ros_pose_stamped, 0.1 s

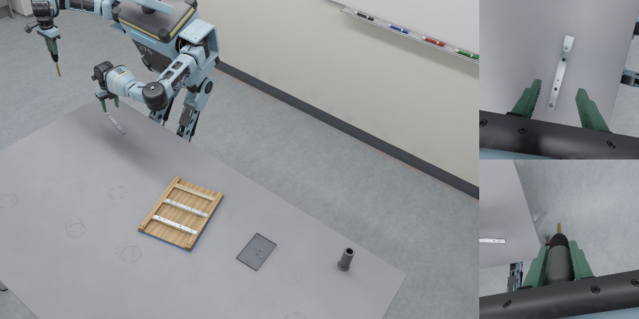R 430 -345 1047, 0 0 -100, 1 -100 0, 31. L 394 -18 853, 0 0 -100, -97 24 0, 54. Base. Camera 1434 1434 2212, -60 -39 -70, -60 80 7
right_pose: {position: {x: 0.4298, y: -0.3447, z: 1.0466}, orientation: {x: -1.000, y: -0.003, z: 0.002, w: 0.002}}
right_gripper: {position: 0.0306}
left_pose: {position: {x: 0.3943, y: -0.0179, z: 0.8533}, orientation: {x: 0.615, y: -0.789, z: -0.001, w: 0.001}}
left_gripper: {position: 0.0536}
base: {forward: 0.0000, left: 0.0000, turn_left: 0.000}

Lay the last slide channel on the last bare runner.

right_pose: {position: {x: 0.4296, y: -0.3443, z: 1.0474}, orientation: {x: -1.000, y: -0.003, z: 0.001, w: 0.002}}
right_gripper: {position: 0.0000}
left_pose: {position: {x: 0.3960, y: -0.0066, z: 0.8223}, orientation: {x: 0.612, y: -0.791, z: -0.001, w: 0.001}}
left_gripper: {position: 0.0443}
base: {forward: 0.0000, left: 0.0001, turn_left: 0.000}
